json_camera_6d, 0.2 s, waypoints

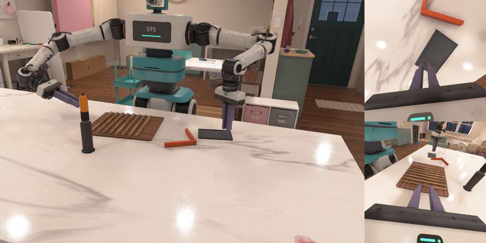R -474 -83 1249, 88 46 13, -6 36 -93, 25. L 193 23 1177, -1 92 39, -61 -32 73, 13. Base. Camera 495, 4 -93 -37
{"right": {"position": [-0.474, -0.083, 1.249], "rotation": [0.472, -0.811, -0.347, -0.058, 0.365, -0.929], "gripper": 0.025}, "left": {"position": [0.193, 0.023, 1.177], "rotation": [-0.795, 0.229, -0.562, -0.607, -0.317, 0.729], "gripper": 0.013}, "base": [0.000, 0.000, 0.000]}

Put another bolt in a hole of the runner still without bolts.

{"right": {"position": [-0.474, -0.083, 1.249], "rotation": [0.472, -0.811, -0.347, -0.058, 0.365, -0.929], "gripper": 0.025}, "left": {"position": [0.192, 0.027, 1.176], "rotation": [-0.576, 0.315, -0.755, -0.818, -0.240, 0.524], "gripper": 0.013}, "base": [0.000, 0.000, 0.000]}
